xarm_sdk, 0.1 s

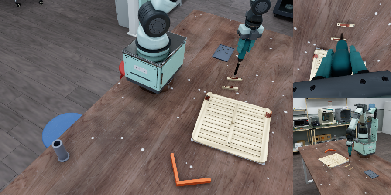R 357 207 223, 0 -1 -100, 78 63 0, 34. Camera 485 -836 903, -37 57 -73, 84 54 0
arm.set_servo_cartesian([357.0, 207.1, 222.9, -179.8, 0.7, 129.1])
arm.set_gripper_position(310)

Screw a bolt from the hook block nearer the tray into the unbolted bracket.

arm.set_servo_cartesian([397.9, 182.3, 236.9, -179.9, 0.6, 129.1])
arm.set_gripper_position(0)
